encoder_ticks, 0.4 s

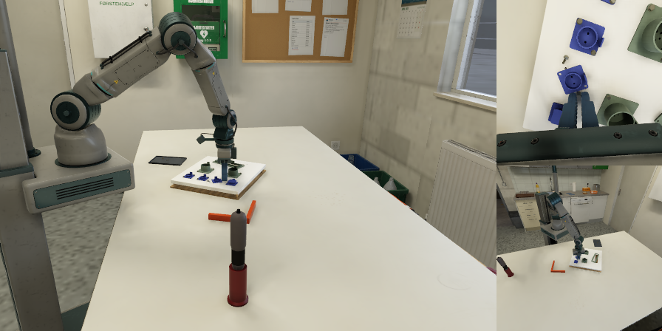R joints 40 50 30 111 -46 32 -121, 512 -133 47, 0 0 -100, 60 80 0, 6. Torso joints 546. Base. Camera -253 -1186 569, 60 72 -34, 77 -64 2
2502,2617,2387,3311,1525,2408,667,6,546,0,0,2048

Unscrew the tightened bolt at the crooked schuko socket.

2570,2659,2492,3311,1400,2473,251,3,546,0,0,2048
